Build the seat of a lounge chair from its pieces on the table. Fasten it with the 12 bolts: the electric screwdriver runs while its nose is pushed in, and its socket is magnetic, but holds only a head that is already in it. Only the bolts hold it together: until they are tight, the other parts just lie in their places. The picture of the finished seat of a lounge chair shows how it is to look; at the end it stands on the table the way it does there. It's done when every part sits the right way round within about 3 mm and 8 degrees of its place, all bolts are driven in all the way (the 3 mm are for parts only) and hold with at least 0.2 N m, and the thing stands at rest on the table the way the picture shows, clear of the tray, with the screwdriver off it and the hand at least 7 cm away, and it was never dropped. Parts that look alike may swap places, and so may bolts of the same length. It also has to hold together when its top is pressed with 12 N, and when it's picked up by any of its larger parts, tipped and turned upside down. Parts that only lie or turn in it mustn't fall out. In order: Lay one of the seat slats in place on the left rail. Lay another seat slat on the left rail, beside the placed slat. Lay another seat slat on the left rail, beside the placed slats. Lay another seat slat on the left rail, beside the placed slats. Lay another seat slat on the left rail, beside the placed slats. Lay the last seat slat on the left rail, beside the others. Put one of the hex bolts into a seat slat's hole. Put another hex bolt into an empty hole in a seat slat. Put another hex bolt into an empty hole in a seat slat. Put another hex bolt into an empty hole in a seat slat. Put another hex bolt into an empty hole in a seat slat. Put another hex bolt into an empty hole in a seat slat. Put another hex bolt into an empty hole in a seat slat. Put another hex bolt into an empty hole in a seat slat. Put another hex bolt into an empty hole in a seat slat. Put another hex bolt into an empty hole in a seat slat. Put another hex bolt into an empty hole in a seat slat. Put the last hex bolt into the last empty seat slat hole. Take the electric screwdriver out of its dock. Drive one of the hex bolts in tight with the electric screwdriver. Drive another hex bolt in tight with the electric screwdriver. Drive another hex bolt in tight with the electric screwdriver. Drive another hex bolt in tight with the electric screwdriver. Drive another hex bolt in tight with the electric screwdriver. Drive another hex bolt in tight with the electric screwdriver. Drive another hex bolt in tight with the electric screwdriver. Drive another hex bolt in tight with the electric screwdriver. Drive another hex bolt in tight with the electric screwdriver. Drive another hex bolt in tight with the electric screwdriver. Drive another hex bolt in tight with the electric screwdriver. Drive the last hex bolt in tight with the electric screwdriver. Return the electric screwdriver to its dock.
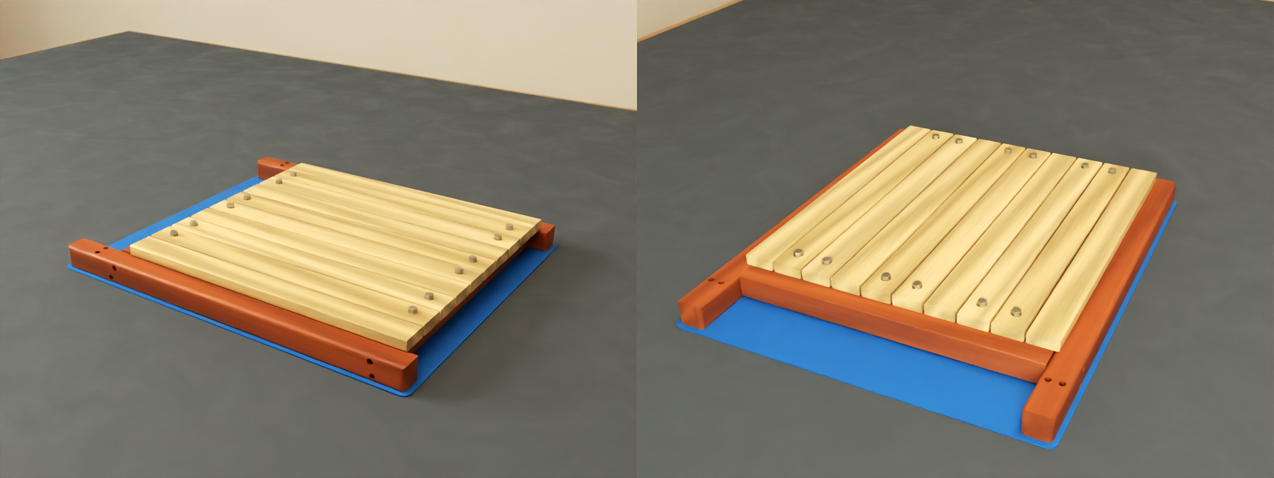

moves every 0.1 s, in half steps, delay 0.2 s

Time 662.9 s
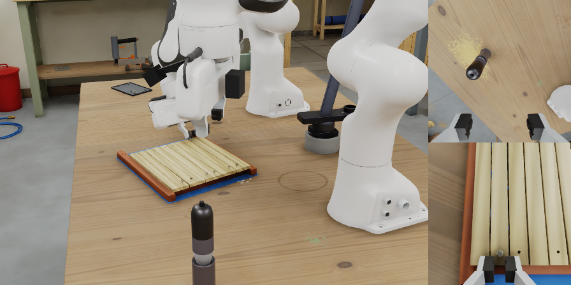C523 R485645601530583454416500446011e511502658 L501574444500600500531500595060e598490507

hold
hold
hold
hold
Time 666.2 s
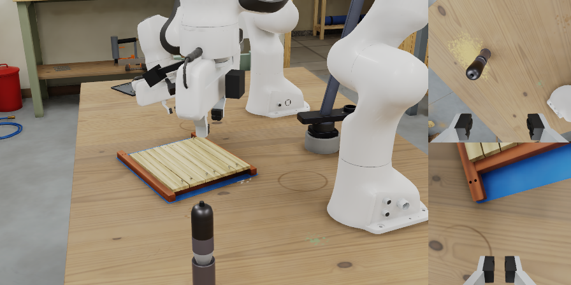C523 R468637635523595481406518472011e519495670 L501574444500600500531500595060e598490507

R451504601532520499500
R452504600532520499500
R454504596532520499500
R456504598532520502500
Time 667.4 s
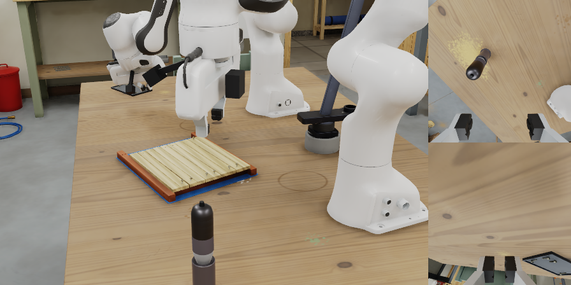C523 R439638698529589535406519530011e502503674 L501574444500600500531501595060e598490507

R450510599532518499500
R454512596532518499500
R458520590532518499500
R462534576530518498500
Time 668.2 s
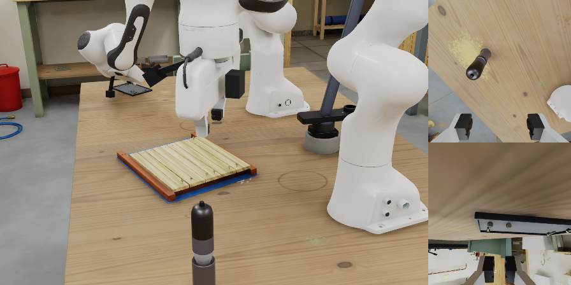C523 R422644735544568559420501560011e479526671 L501574444500600500531501595060e598490507

hold
hold
R500502500500500500500
hold
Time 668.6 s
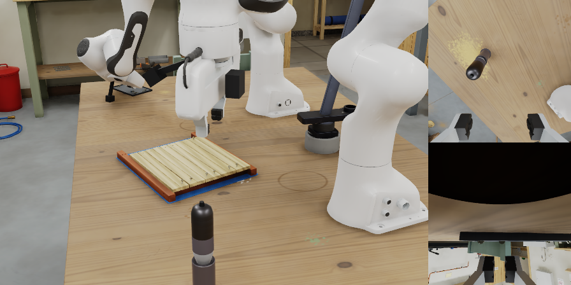C523 R421647736544567560420500560011e477530670 L501574444500600500531500595060e598490507

hold
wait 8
R500502500500502500500
R499504502500504500500
R498510503500506500500
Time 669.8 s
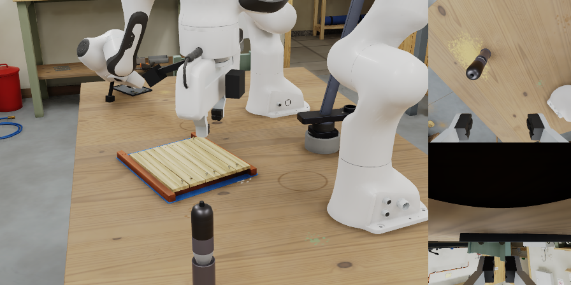C523 R421648736545567560420500560011e477530670 L501574444500600500531500595060e598490507

R498514503500506500500
R499514502500504500500
R500508500
R500504500
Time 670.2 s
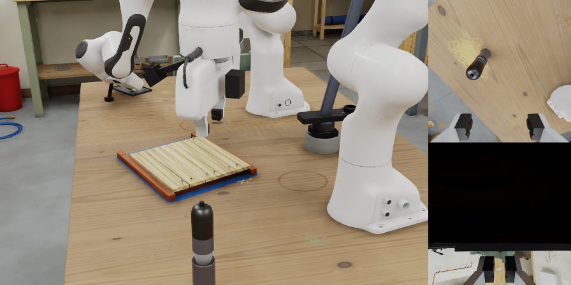C523 R421650736547567558422500563011e476532671 L501574444500600500531500595060e598490507

R500504500
hold
hold
hold
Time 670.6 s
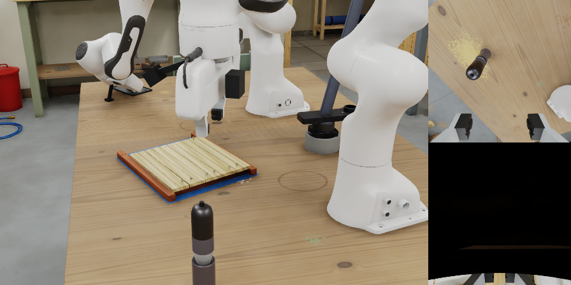C523 R421651736547567558423500563011e475533671 L501574444500600500531500595060e598490507

hold
hold
R500500500500500500489e501496513
hold
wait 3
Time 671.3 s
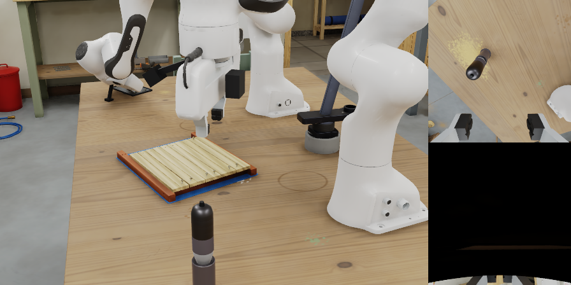C523 R421651736547567558422500563006e475532673 L501574444500600500531500595060e598490507

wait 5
R500498500
R500492500
R501482498
R504464493495494504500
R508448481489488510500
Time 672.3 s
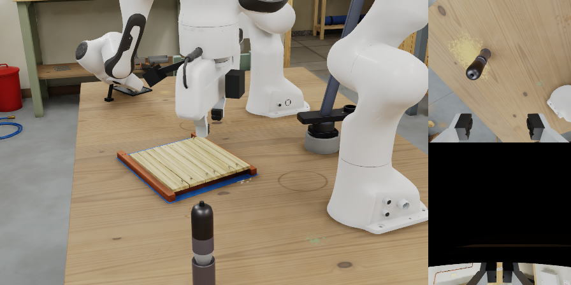C523 R421650736547567558422500563006e475532673 L501574444500600500531500595060e598490507

R517440456482482512500
R526446427479478515500
R534458408476474515500
R540472402474476514500
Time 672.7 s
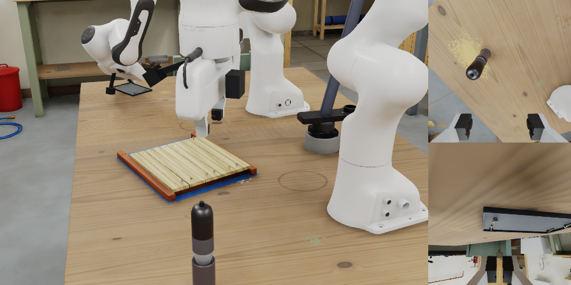C523 R423639730536575556416499555006e483520673 L501574444500600500531500595060e598490507

R542484399473476511500
R543492397472476510500
R542498399470474509500
R542500399471474508500
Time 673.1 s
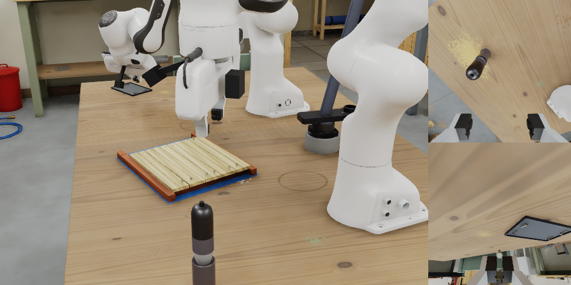C523 R432634709518587547408499539006e500504675 L501574444500600500531500595060e598490507

R543500397470476506500
R546498394470476506500
R546498396469476504500
R545500398470474502500
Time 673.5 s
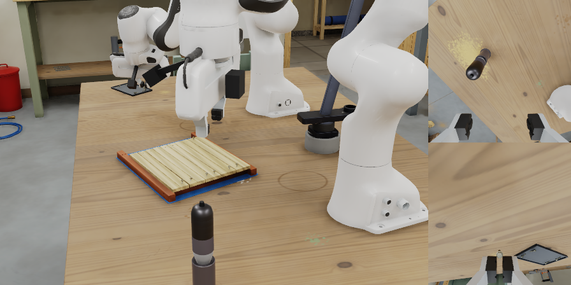C523 R441634688506595530402499521006e511497677 L501574444500600500531500595060e598490507

R543498397470474502500
R543498394468474501500
R543498394469476499500
R543498394471476498500
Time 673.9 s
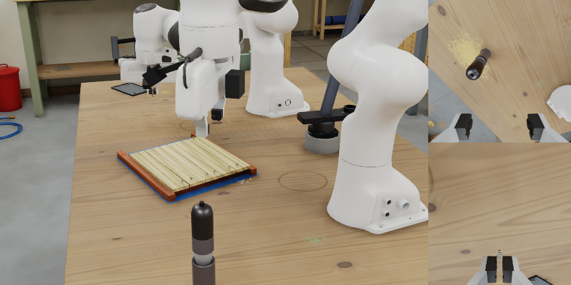C523 R450633666499599510400499502006e519494678 L501574444500600500531500595060e598490507

R544496392472474496500
R546494394470474495500
R547496392471474493500
R547496392472474491500
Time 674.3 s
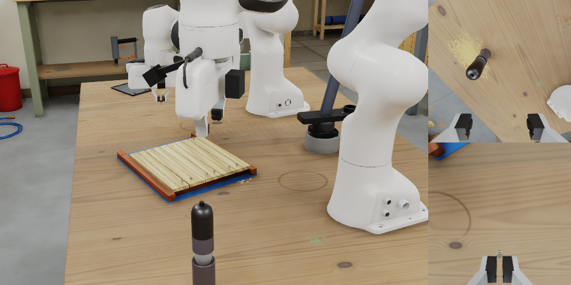C523 R460632644501599489401499483006e524493674 L501574444500600500531500595060e598490507

R547500395473474490500
R547500399472476489500
R546502396472476489500
R543504397473474487500
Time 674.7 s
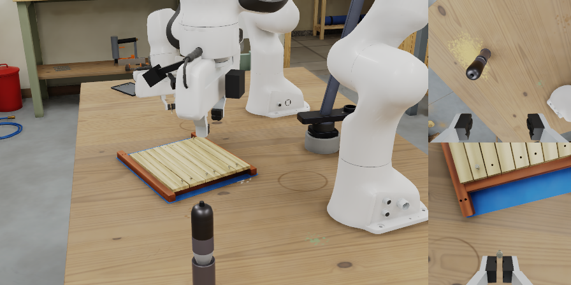C523 R469632622511595471406500465006e525493669 L501574444500600500531500595060e598490507

R540516406475476486500
R533528424478480486500e459526461
R520532455485488490500
R505526484492494495500
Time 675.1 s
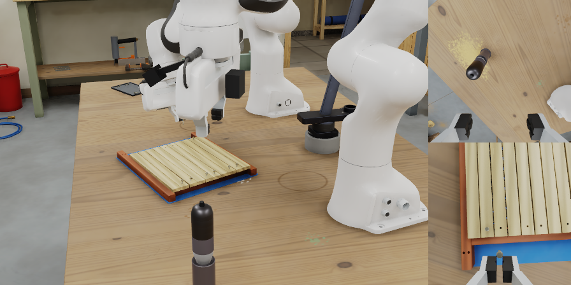C523 R479634602525587457414500449006e521496664 L501574444500600500531501595060e598490507

R497514501
R498506503
hold
hold
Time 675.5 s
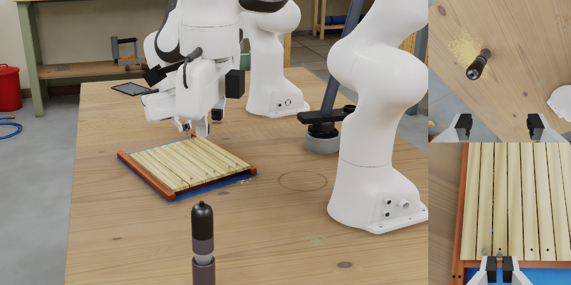C523 R480638598530583454416500445006e515500659 L501574444500600500531500595060e598490507

hold
R500500500
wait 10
R499504502
R499508502
R497516501
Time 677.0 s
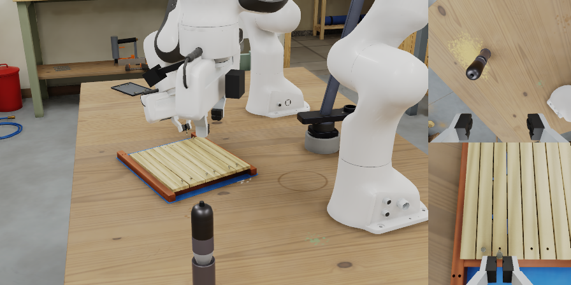C523 R480638598530583454416500445006e515500659 L501574444500600500531500595060e598490507

R498520499
R500520500
R500516500
R500510500
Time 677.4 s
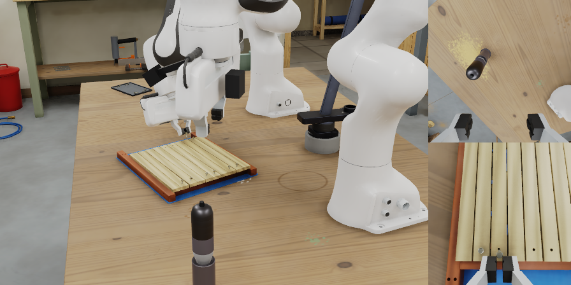C523 R480642598530583454416500445006e512501657 L501574444500600500531500595060e598490507

hold
R500504500
R500504500
R500506500
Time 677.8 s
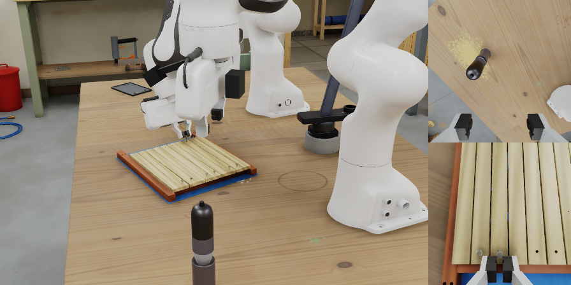C523 R480644598530583454416500445006e511503656 L501574444500600500531500595060e598490507

R500506500
hold
hold
hold
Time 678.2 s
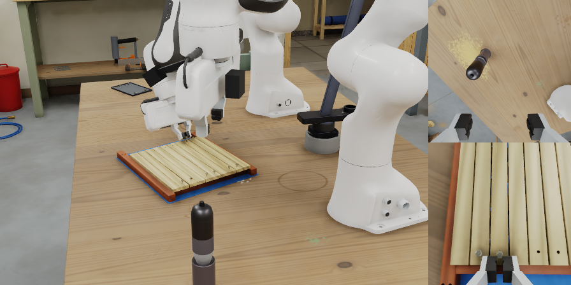C523 R480645598530583454416500445006e510503656 L501574444500600500531500595060e598490507

hold
Re491500511
R500500500500500500514
R500500500500500500505
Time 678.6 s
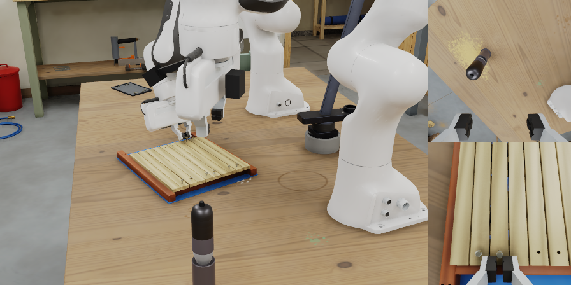C523 R480645598530583454416500445006e510503656 L501574444500600500531500595060e598490507

hold
hold
hold
hold
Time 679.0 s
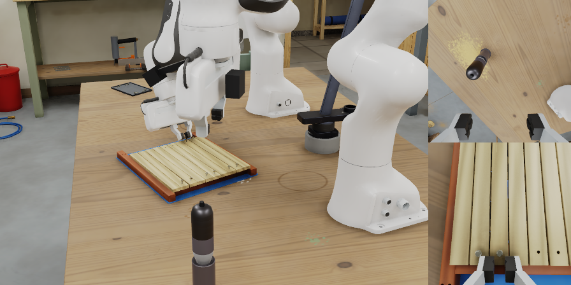C523 R480645598530584454416500445011e509503657 L501574444500600500531500595060e598490507

hold
hold
hold
hold
